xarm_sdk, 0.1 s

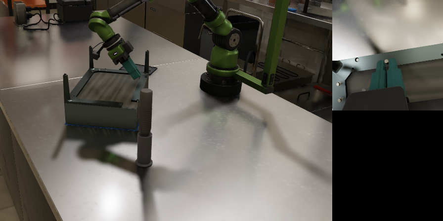R 383 -22 113, -48 35 -80, 58 81 0, 6. Camera 977 1098 604, -49 -75 -44, -85 52 5
arm.set_servo_cartesian([382.8, -22.2, 113.0, 179.7, -36.5, 144.4])
arm.set_gripper_position(54)

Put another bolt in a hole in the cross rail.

arm.set_servo_cartesian([383.3, -21.4, 109.0, 179.9, -37.0, 143.8])
arm.set_gripper_position(0)
